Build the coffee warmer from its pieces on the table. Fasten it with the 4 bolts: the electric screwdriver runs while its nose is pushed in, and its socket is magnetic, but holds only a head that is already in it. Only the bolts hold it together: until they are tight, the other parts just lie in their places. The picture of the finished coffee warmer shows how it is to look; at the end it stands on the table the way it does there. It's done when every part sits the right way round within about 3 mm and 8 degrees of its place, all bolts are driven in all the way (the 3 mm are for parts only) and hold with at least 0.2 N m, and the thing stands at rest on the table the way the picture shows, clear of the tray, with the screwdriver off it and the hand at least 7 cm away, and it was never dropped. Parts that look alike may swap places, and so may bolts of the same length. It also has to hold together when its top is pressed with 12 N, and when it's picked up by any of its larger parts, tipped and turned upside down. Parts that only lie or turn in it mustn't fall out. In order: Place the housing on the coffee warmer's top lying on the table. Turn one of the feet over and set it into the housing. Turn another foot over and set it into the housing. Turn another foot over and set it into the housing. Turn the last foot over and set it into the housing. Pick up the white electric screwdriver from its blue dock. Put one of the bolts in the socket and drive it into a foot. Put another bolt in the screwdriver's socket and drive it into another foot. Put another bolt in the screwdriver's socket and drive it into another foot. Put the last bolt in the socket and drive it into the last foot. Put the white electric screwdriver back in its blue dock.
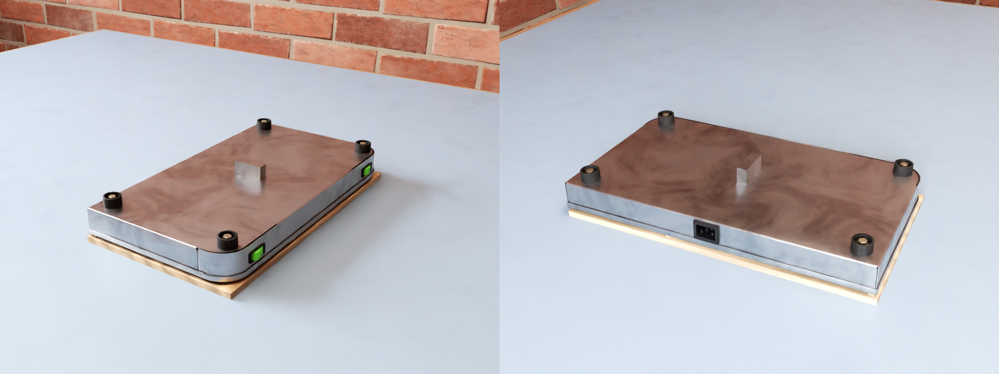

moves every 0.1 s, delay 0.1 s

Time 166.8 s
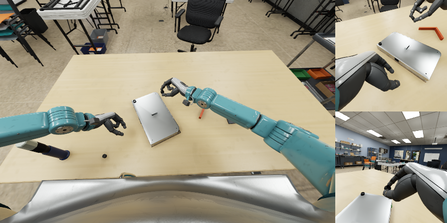C557 R495612353426567511475458587006t516531624i516560625m506544568e591585280 L447625304548584473498471404014t515474625i516433625m506457574e369548254 E499558

R490505516493501483500 L472514474511506514500
R490507517493501483500 L474512474511506515500
R490507518494501482500 L475510475511506515500
R489508520495501482500 L475509476511506515500
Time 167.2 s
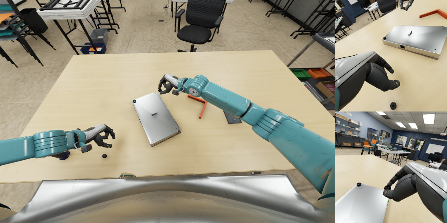C557 R492615359445584503467475591006t516531624i516560625m506544568e582580289 L434631293527595485494486401014t515474625i516433625m506457574e366545243 E499558

R489509521495501482500 L478510477510506514500
R489510522496501482500 L481511480508505513500
R490511521498501482500 L486512485506504510500
R490514519501501482500 L490512489505503506500
